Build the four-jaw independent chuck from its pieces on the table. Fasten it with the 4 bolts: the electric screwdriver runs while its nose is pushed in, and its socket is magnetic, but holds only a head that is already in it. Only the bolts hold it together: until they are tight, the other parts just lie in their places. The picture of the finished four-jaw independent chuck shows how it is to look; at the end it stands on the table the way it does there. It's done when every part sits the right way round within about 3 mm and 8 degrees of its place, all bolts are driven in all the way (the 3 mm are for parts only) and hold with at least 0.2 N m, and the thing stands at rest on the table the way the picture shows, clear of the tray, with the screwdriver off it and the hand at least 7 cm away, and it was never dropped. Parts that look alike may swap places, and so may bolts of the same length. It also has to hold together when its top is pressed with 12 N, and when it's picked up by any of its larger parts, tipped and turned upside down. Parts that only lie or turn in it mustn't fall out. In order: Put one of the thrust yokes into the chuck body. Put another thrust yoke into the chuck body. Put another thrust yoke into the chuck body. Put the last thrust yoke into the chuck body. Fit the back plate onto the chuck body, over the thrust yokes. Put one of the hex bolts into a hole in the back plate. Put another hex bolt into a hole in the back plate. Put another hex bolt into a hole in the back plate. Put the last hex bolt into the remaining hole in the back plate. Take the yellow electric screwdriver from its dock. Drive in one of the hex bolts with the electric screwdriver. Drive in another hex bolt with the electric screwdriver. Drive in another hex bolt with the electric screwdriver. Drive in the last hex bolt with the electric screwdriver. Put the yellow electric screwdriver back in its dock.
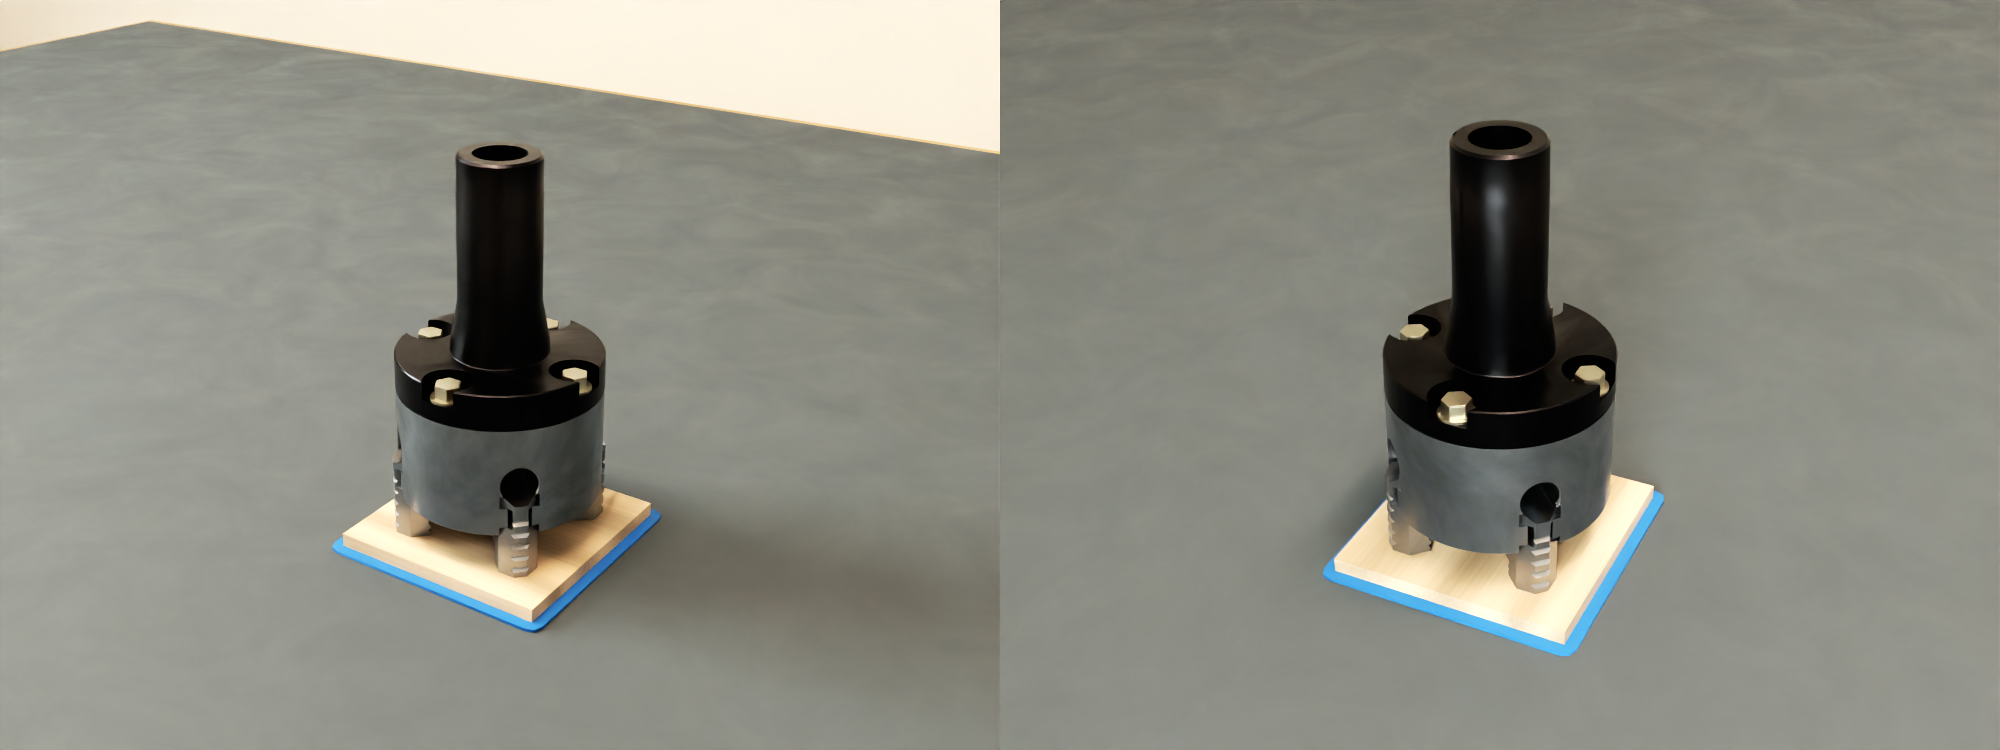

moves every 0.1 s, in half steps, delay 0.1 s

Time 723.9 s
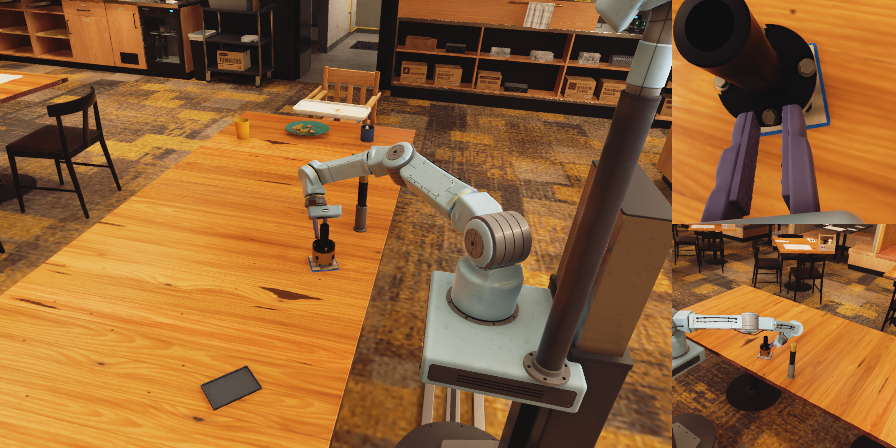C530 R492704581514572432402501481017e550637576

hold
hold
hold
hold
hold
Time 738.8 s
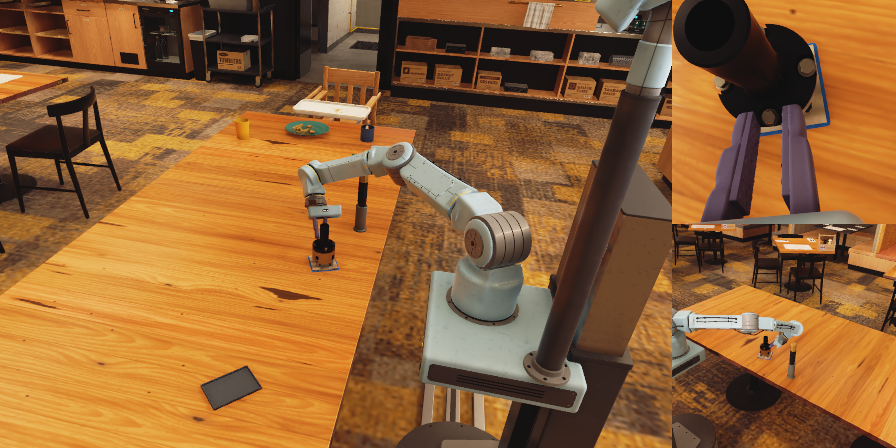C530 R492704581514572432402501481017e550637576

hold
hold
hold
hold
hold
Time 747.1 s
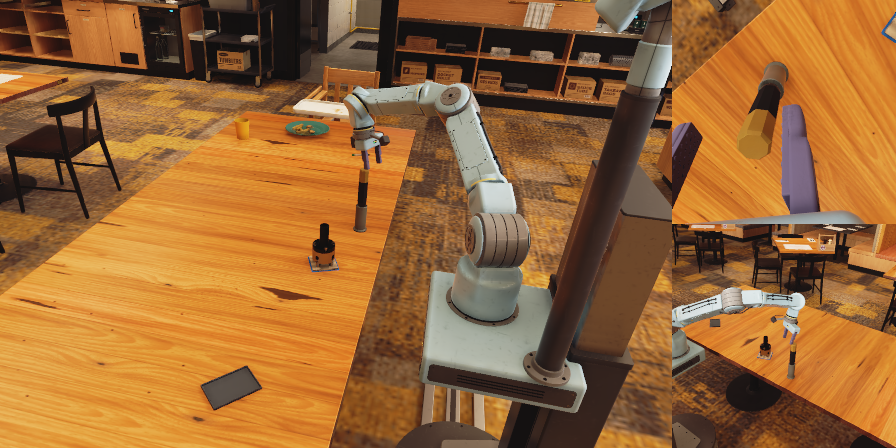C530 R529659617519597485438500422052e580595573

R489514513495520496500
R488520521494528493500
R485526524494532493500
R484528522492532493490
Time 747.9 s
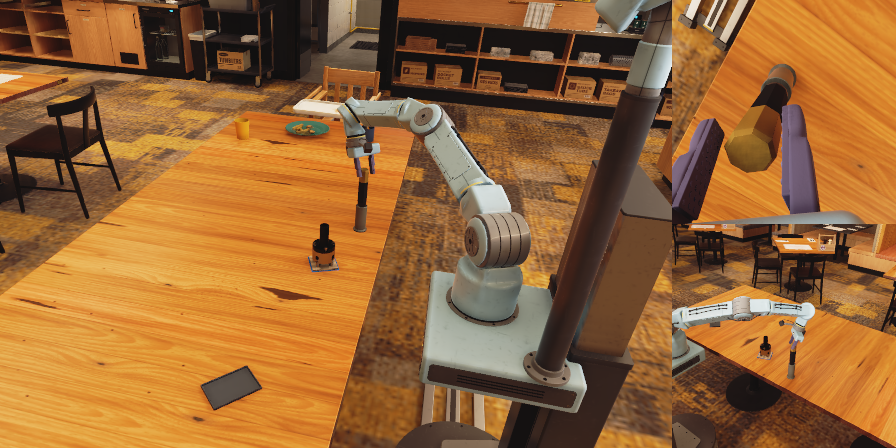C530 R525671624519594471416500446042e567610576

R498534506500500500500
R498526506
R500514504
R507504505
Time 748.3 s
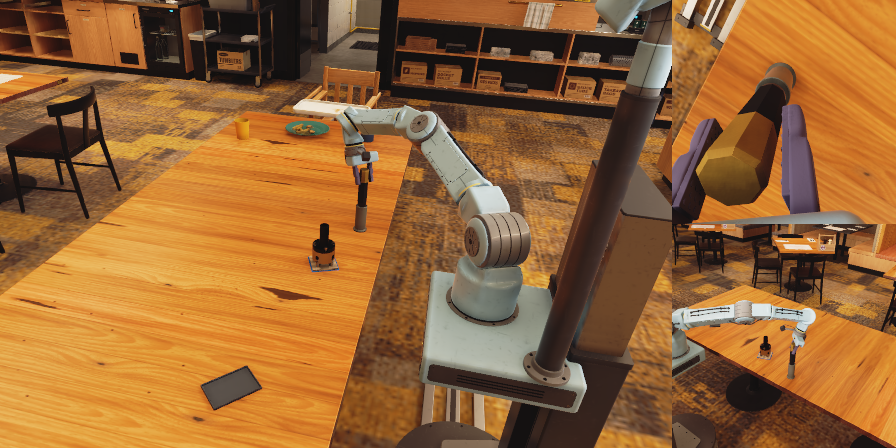C530 R524678625519594471416500446042e565615578

hold
R503500503
R499500502500500500460
R500500500500500500460
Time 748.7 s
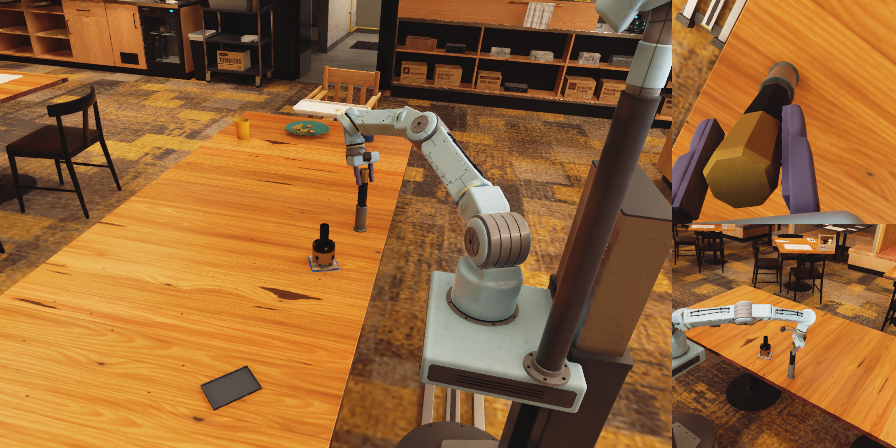C530 R525678626519594471416500446042e565616578

R500500500500500500460
R500500500500500500490e506504502
R498500499500500500490
R498500499499500502490
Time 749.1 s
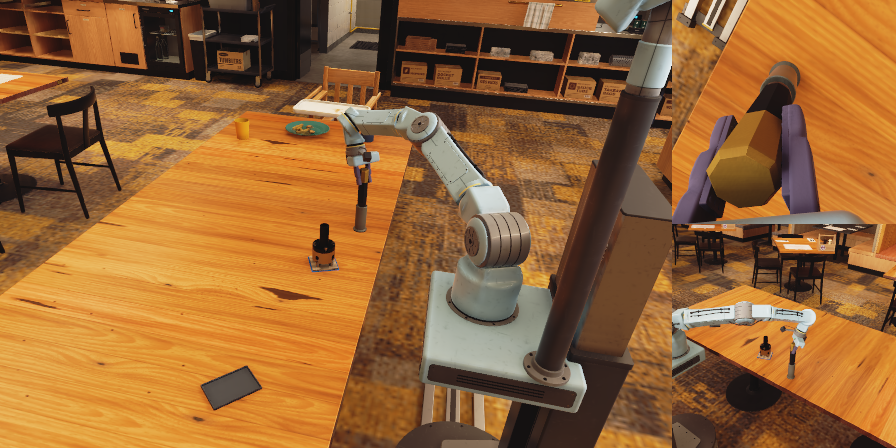C530 R525678626519594471416501446030e565616578

hold
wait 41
R498494499
R498488499
R498472499
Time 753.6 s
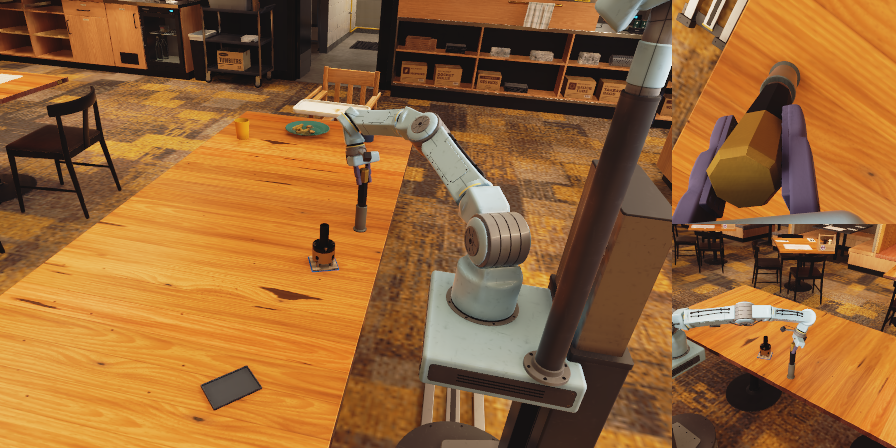C530 R525678626519594471416501446030e566616578

R500456500500498500500
R502440501
R501432498500498500500
R500426500500496500500
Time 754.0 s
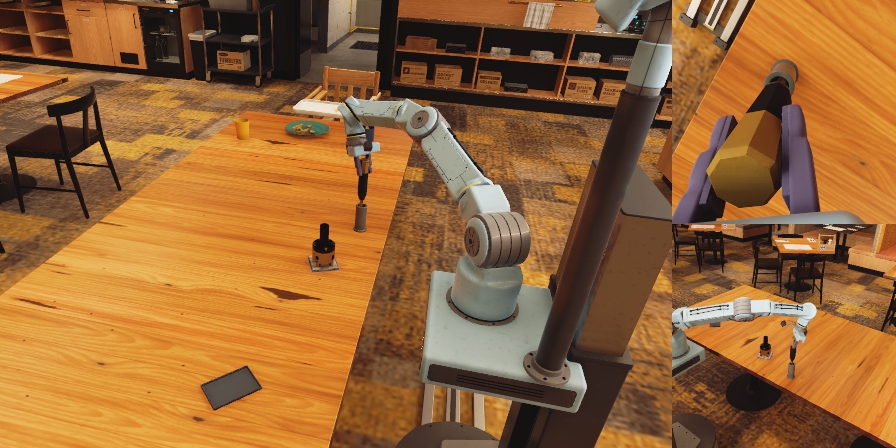C530 R525667626519594471416500445030e564612577

R500426500
R494432493500496500500
R488442485500496500500
R474460471501494498500e499472487
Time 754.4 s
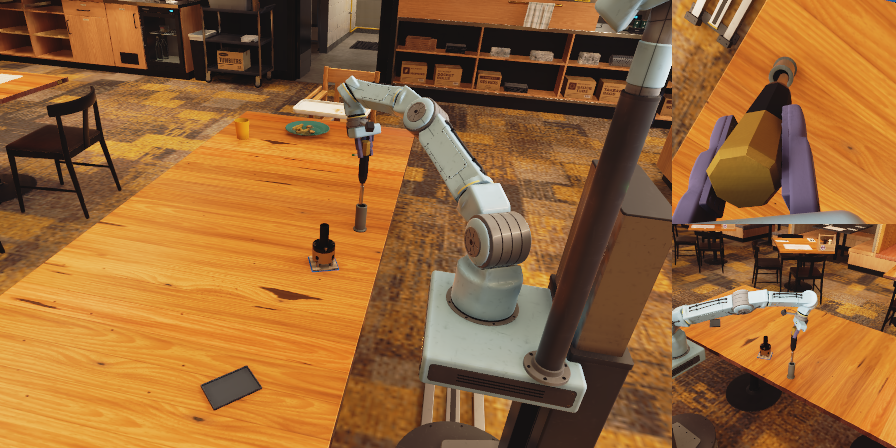C530 R524652625519594471418499443030e561605573

R463476456501492498500
R453488442500492500500
R442498432500490500500
R435506427500488500500
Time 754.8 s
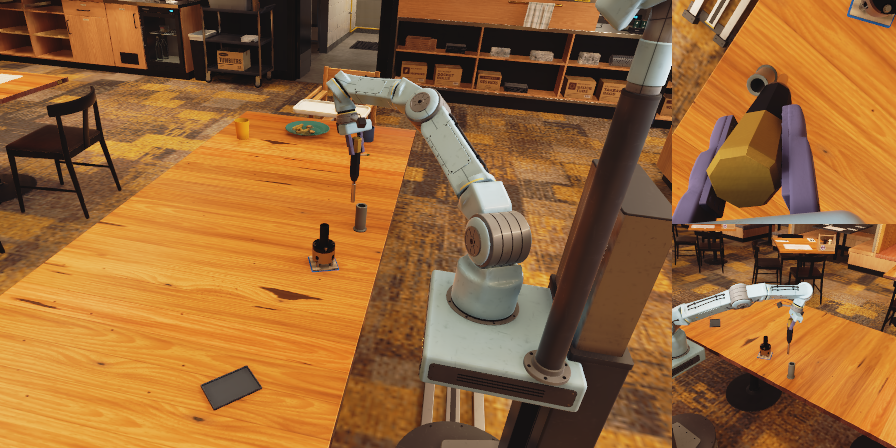C530 R515648614521594473421500438030e561598570

R431508426500490500500
R435508427500490500500e477494487
R434508425500488500500
R447510429500490500500
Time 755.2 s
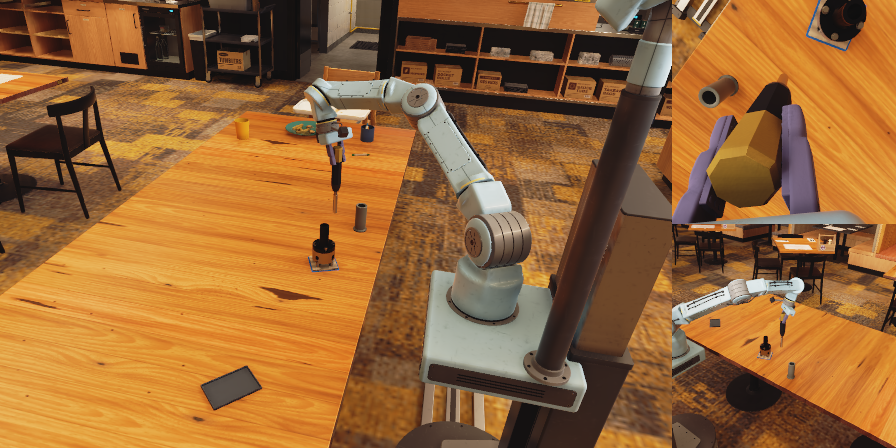C530 R501650598524594475427501432030e557594567

R460510434499492502500
R475514446499494502500
R488516457500494500500
R498516465498494499500e507502505
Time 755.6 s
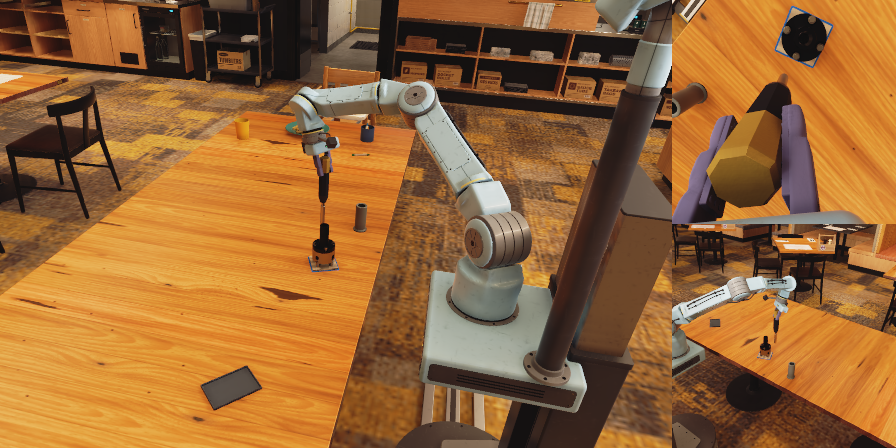C530 R493653584525594477431500427030e554592565

R504514472500496500500
R505512481500498500500
R503506486
R500502494500498500500
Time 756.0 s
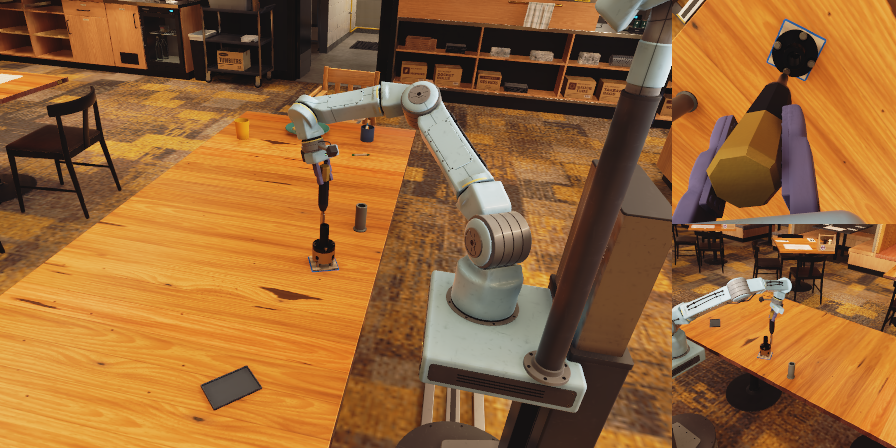C530 R493657579525594477433500425030e556592565

hold
R500498500
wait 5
R500498500501500498500
hold
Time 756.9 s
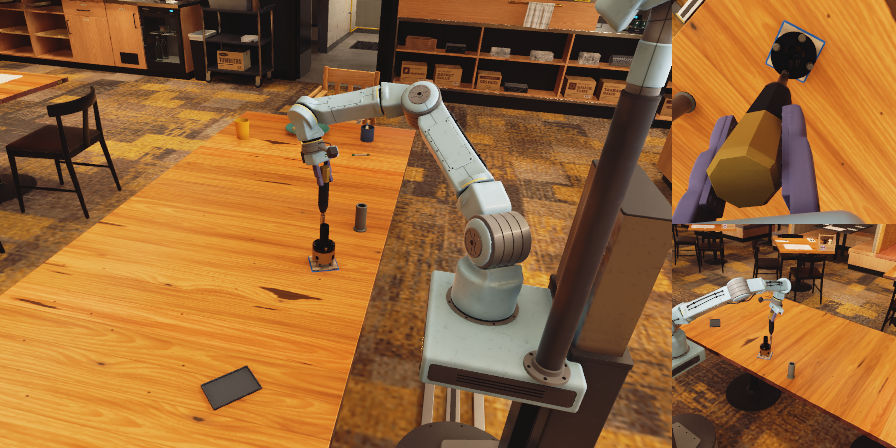C530 R493657578526594477434500425030e556592565

hold
hold
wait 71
R501502498
R500506494
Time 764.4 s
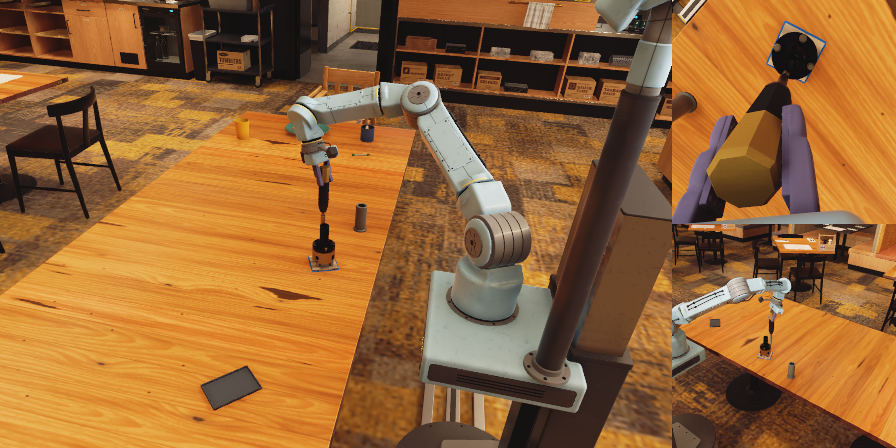C530 R493657578526594477434500425030e556592565

R500510494
R501512496
R501512498
R500510500
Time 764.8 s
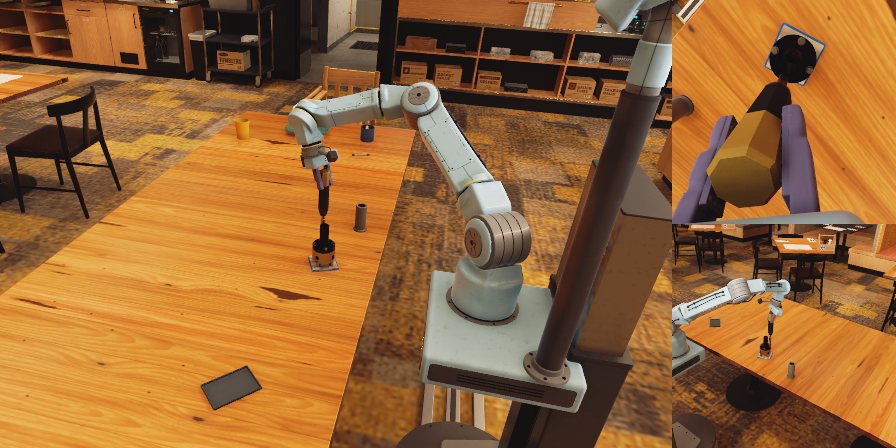C530 R494660577526594477434500425030e556593566

R500512500
hold
R500510500
hold
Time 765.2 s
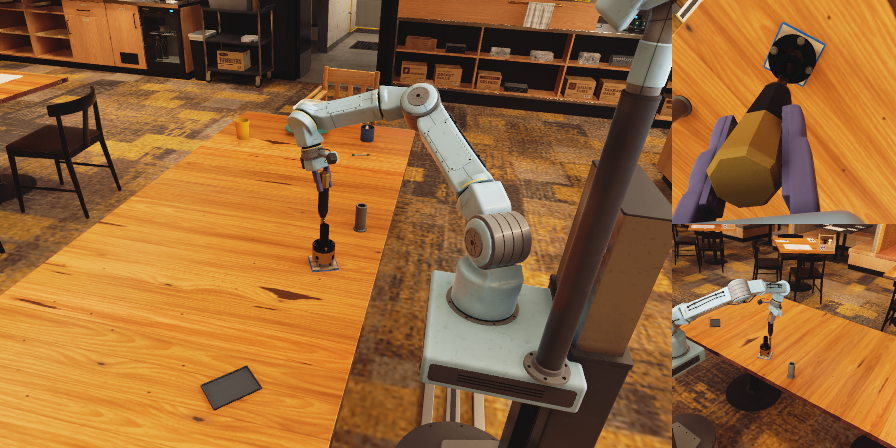C530 R493661577526594478434500425030e556594566

R502510501
hold
R502510501
R500508500
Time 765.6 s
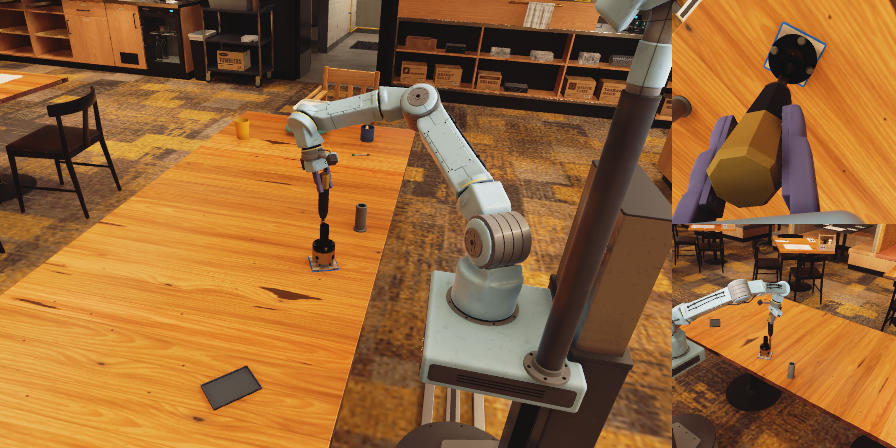C530 R493662577526594478434500425030e556594566

R500510500
hold
R502510501
hold
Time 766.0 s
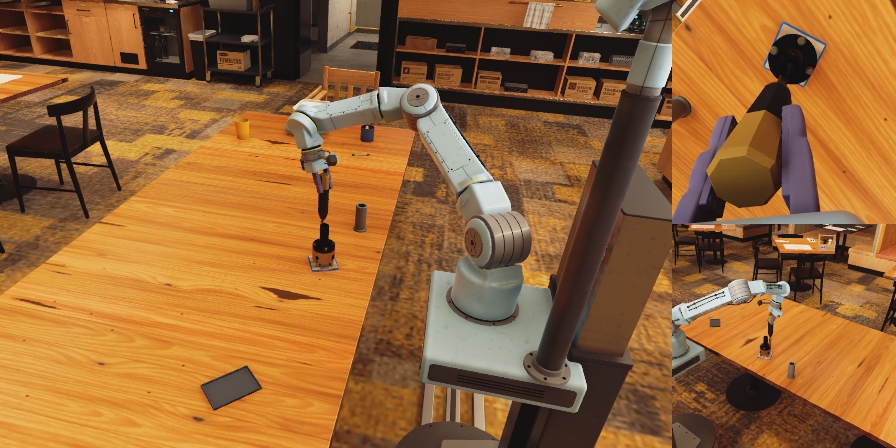C530 R493662577526594478434501425030e556595566

R500510500
R500510500
R502510501
R502510501
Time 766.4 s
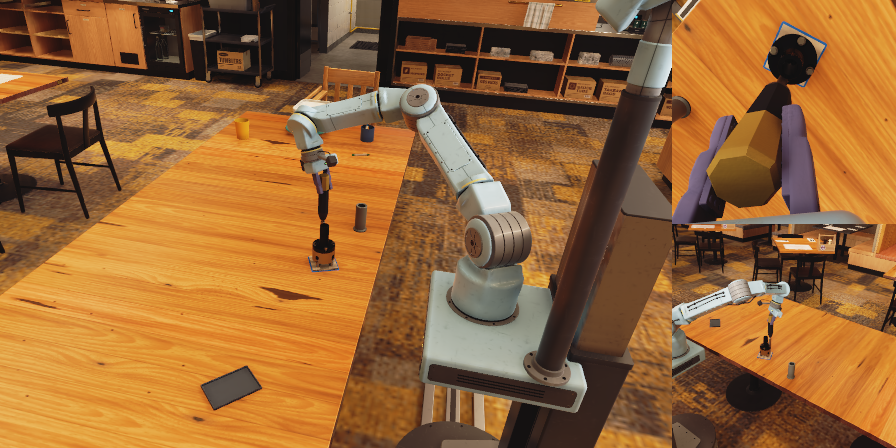C530 R493663577526594478434501425030e556595567

R501512503
hold
hold
hold
